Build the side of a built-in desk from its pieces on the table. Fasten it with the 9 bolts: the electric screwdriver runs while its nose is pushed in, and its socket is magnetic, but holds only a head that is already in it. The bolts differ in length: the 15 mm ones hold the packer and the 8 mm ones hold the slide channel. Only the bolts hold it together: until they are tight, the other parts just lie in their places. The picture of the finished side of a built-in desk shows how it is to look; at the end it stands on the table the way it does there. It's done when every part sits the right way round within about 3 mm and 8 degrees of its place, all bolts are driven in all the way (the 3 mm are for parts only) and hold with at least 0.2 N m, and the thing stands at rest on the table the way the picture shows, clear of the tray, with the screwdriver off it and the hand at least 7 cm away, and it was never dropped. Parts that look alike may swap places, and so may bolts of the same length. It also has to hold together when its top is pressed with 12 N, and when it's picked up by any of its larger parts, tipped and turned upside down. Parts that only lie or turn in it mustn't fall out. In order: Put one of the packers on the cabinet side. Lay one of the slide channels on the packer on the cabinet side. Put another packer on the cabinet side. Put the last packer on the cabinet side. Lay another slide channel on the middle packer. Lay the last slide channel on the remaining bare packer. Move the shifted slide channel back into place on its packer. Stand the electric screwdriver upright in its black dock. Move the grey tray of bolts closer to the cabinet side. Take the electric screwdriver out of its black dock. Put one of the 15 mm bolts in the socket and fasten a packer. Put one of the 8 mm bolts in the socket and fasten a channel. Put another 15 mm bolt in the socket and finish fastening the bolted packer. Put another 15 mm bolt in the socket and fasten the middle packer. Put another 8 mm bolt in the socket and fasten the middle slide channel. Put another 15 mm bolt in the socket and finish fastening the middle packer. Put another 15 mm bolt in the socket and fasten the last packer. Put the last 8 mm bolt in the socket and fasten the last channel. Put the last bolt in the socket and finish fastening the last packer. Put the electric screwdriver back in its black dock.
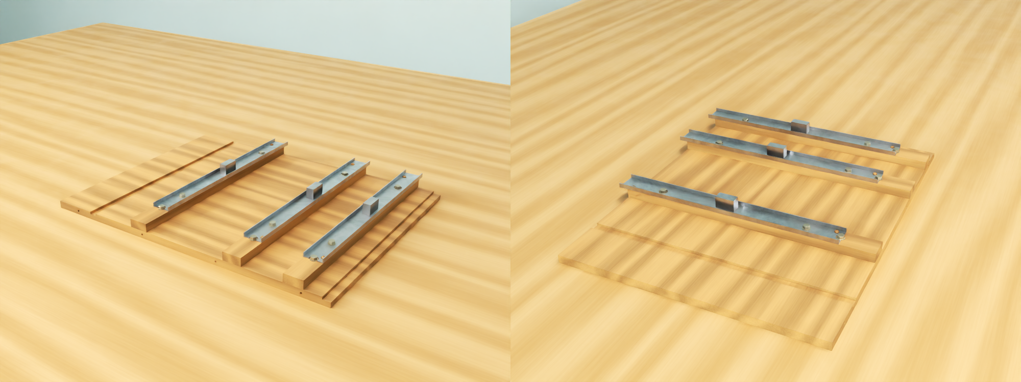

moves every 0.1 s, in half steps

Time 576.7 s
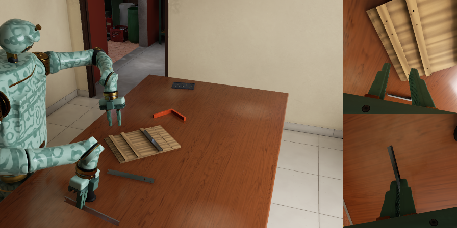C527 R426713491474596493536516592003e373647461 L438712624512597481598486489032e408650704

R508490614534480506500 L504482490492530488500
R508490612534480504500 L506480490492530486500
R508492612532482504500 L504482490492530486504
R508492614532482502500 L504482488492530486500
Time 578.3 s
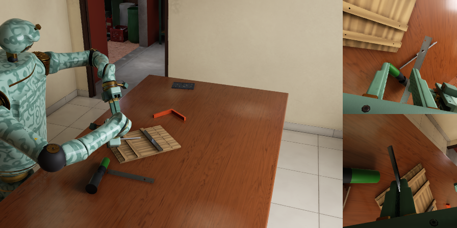C527 R435703588461568562482428567003e405668496 L443697615526583450544444430035e401653710

R509488592530490490500e515530556 L502492494498512490500
R507490578524494492500 L500492496498510492500
R505494558518496494500 L500492496498508494500
R503496540514498496500 L500494498498508494500
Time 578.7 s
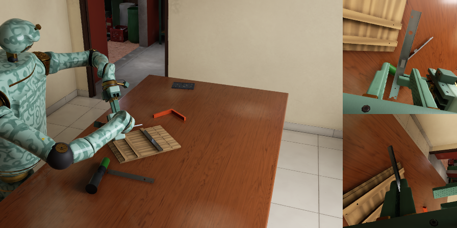C527 R436701603461560570475420554003e408673507 L443695614527581447536441428035e400654710

R502498522
R500498510504500498500
hold
hold
hold
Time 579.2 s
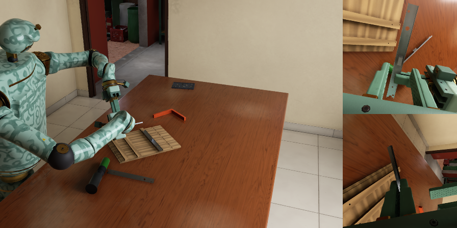C527 R437701605461558572474419552003e408675509 L443695614527580446534440428035e400654711

hold
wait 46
L498500498502500500500
L502508492504500502500
L504516486506500502500
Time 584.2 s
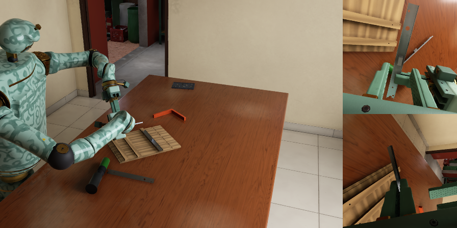C527 R437701605461558572474419552003e408675509 L444696613526581448535441427035e401654710

L506524484508500502500
L508526484506500502500
L506524484504500502500
L504518488
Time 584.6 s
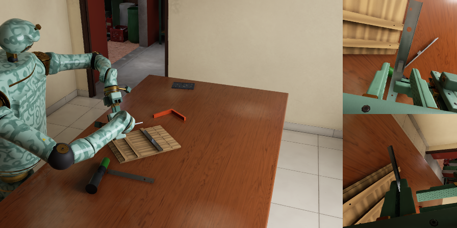C527 R437701605461558572474419552003e408675509 L445701610525584451536445424035e405656705

L502514492502500500500
L502512494
L502508494
L502504496
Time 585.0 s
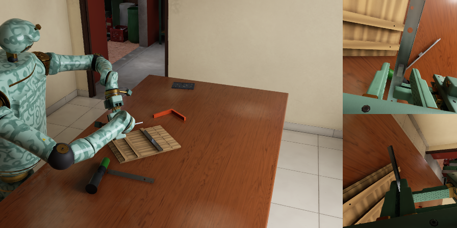C527 R437701605461558572474419552003e408675509 L446704608524584452536446424035e406658703

L500502498
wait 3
L498498500
hold
hold
